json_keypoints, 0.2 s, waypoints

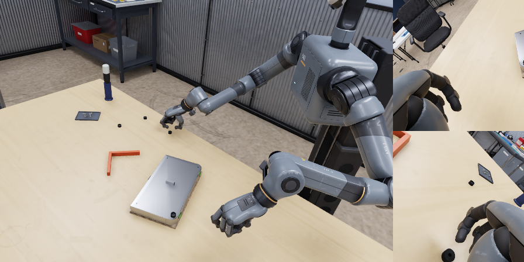R 625 -176 30, 3 0 -100, 99 -14 3, 15, tips 17 24 107, 26 68 109, 6 44 75, -13 40 66. L 400 498 184, 0 -1 -100, -96 -29 0, 15, tips 17 -25 107, 26 -68 109, 6 -44 75, -13 -41 66. Base. Camera 542 996 848, -3 -82 -57, -100 -3 9
{"right": {"points": [621.2, -176.3, 150.1, 607.3, -173.7, 29.7, 642.0, -178.6, 30.7], "thumb": [17.3, 24.3, 107.3], "index": [25.9, 67.8, 109.1], "middle": [5.6, 44.0, 75.0], "ring": [-13.1, 40.2, 66.4]}, "left": {"points": [400.5, 499.2, 304.5, 383.6, 493.2, 184.6, 417.1, 503.4, 184.4], "thumb": [16.7, -24.5, 107.2], "index": [25.9, -68.3, 108.7], "middle": [5.6, -43.7, 74.7], "ring": [-13.1, -40.6, 66.4]}, "base": [0.0, 0.0, 0.000]}

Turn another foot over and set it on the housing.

{"right": {"points": [620.1, -171.1, 150.3, 607.2, -174.2, 29.7, 642.0, -179.1, 31.3], "thumb": [17.4, 24.2, 107.3], "index": [26.2, 67.9, 109.2], "middle": [5.6, 44.0, 75.1]}, "left": {"points": [400.1, 498.5, 304.2, 383.2, 492.6, 184.3, 416.7, 502.8, 184.2], "thumb": [16.8, -25.2, 107.2], "index": [25.7, -68.4, 108.7], "middle": [5.6, -43.4, 73.4], "ring": [-13.3, -40.3, 65.8]}, "base": [0.0, 0.0, -0.001]}
